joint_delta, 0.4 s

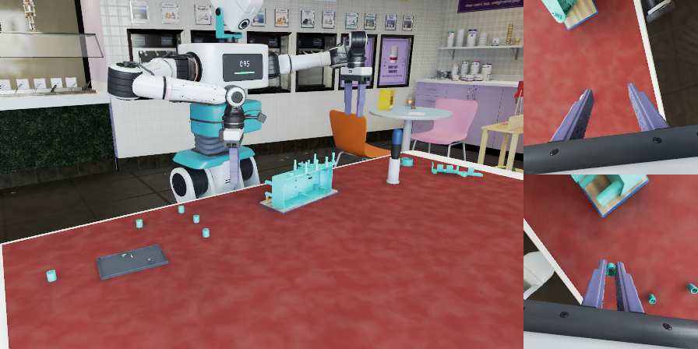R joints 84 61 -98 127 -99 82 25, 345 -240 94, -2 0 -100, 66 -75 -2, 16. L joints 100 56 -86 104 -82 100 -63, 450 280 259, 2 0 -100, -93 37 -1, 60. Torso joints 359. Base. Camera 1193 -997 462, -66 69 -30, 72 69 -1

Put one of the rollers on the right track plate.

R560387576427632595659484 L492502502503495496500500 T503 B500500500
